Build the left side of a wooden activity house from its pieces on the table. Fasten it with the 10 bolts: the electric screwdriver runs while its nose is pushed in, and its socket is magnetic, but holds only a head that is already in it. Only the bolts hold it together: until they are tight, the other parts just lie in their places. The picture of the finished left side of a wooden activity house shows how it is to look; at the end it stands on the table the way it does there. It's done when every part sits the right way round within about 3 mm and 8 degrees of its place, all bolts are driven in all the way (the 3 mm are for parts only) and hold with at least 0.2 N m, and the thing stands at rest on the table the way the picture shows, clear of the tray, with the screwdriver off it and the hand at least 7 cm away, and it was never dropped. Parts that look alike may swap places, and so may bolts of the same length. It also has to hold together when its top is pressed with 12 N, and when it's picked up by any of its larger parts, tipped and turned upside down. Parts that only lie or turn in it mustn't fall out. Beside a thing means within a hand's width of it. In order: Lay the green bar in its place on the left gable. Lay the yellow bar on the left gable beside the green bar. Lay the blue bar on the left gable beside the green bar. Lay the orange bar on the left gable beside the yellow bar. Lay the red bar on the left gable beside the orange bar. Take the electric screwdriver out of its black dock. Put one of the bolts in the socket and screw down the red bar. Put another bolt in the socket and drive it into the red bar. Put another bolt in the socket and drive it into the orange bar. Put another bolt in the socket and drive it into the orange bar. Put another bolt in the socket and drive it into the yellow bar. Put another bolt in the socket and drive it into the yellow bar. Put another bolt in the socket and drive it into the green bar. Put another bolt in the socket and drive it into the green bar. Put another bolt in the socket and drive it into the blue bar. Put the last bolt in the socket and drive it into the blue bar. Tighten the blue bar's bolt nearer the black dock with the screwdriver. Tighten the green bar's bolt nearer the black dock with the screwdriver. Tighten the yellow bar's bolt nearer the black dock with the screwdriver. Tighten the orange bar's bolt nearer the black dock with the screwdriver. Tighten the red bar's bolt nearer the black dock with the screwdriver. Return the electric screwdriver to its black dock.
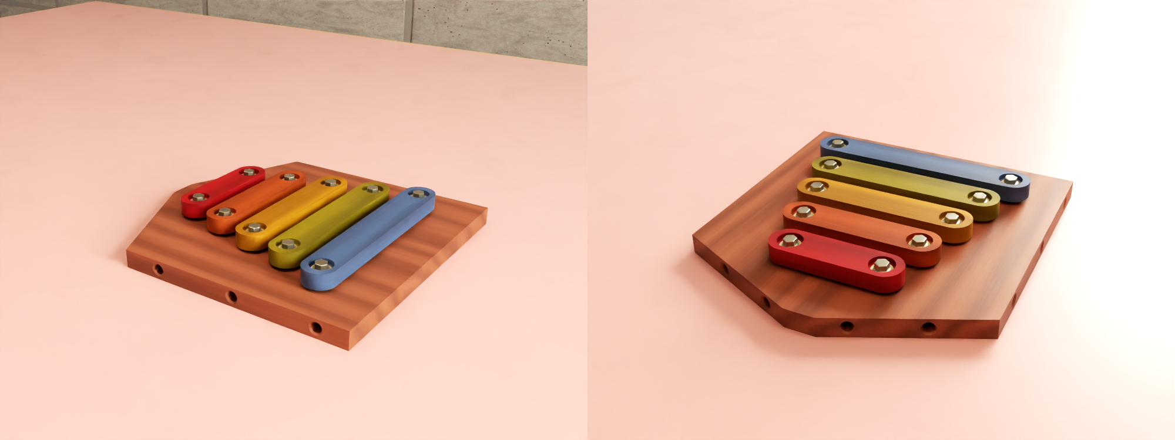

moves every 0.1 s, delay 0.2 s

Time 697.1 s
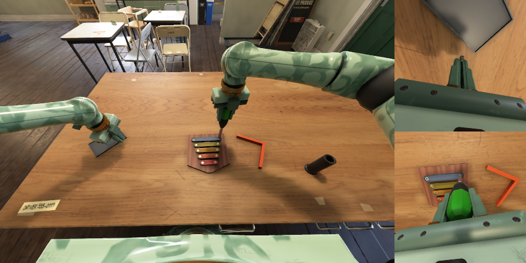C552 R523593336500600501598500518034e587533301 L414624332510598516525482595002e371536271

R499502499 L555494494519533501500
L555494494520532502500
R500502498 L555494494521531503500
L555494494522530505500e514512516
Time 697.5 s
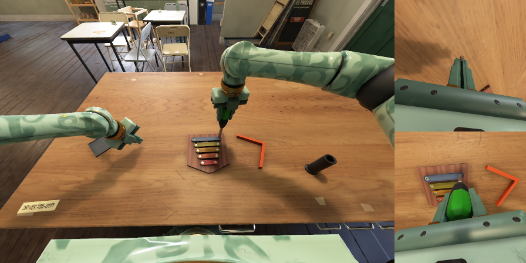C552 R523593336500600502598500518034e587533301 L436622329522592533565461565002e372539272

R501502499 L555494493523529506500
L555493494524528507500
R501502500 L554494494525526509500
L554494494526525510500
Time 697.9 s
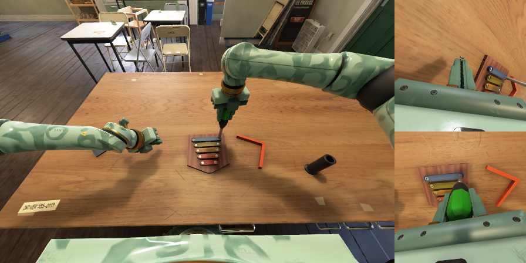C552 R523593336499600502598500519034e588533301 L459619327533581549587453518002e377544278

R501501500 L554494493526524511500
R500501501 L555494493527523512500
R499501501 L553495494527520513500e543518524
R499502500 L549497497525518512500
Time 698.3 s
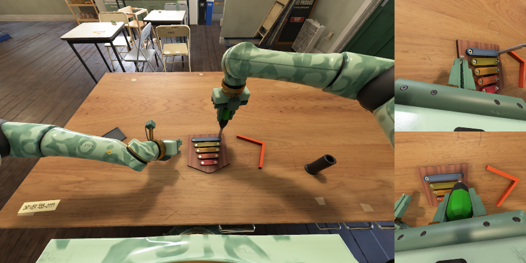C552 R524593336499600502598501518034e588533301 L481617324542566562591469471002e389553287

R499502499 L541502502519513509500
R499501499 L532508508513508506500
R499501498 L521514512506504503500
L513517513
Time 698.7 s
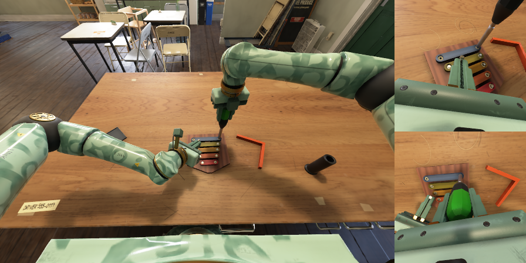C552 R523593336500600501598500518034e587533301 L500617324549551571584496445002e406560295

R500501498 L506515510
R501501499 L503512507
R501502499 L501509503
R500502500 L500506501
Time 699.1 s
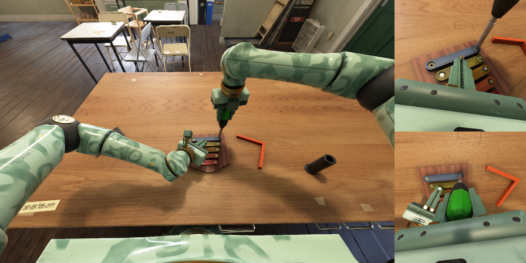C552 R523593336500600502598500518034e587533301 L505623329549550571582500443002e413564297

L499504500
R500502500
L499503500500500501500
hold
